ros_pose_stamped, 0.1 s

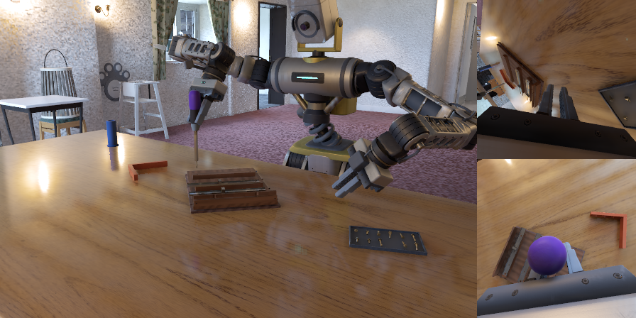R 456 -176 956, 49 -10 -86, -19 -98 0, 29. L 448 276 835, 0 -67 -74, 54 62 -57, 14. Base. Camera 1312 636 1151, -77 -59 -26, -61 79 0
right_pose: {position: {x: 0.4561, y: -0.1760, z: 0.9564}, orientation: {x: 0.961, y: -0.091, z: 0.259, w: 0.025}}
right_gripper: {position: 0.0290}
left_pose: {position: {x: 0.4476, y: 0.2757, z: 0.8345}, orientation: {x: 0.264, y: 0.895, z: -0.346, w: 0.100}}
left_gripper: {position: 0.0136}
base: {forward: 0.0000, left: 0.0000, turn_left: 0.000}

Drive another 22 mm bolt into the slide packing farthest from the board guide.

right_pose: {position: {x: 0.4575, y: -0.1762, z: 0.9534}, orientation: {x: 0.961, y: -0.092, z: 0.259, w: 0.026}}
right_gripper: {position: 0.0000}
left_pose: {position: {x: 0.4536, y: 0.2981, z: 0.8293}, orientation: {x: 0.398, y: 0.863, z: -0.286, w: 0.124}}
left_gripper: {position: 0.0106}
